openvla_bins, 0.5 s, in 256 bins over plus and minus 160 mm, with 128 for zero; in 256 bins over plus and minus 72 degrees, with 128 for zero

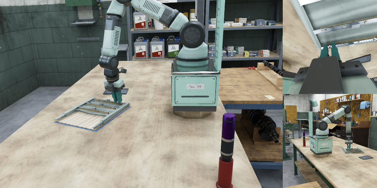R -125 31 1366, 15 84 52, -89 -11 45, 14. Camera 1284, -5 -94 -33

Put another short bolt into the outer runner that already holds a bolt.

129 126 127 120 142 140 38
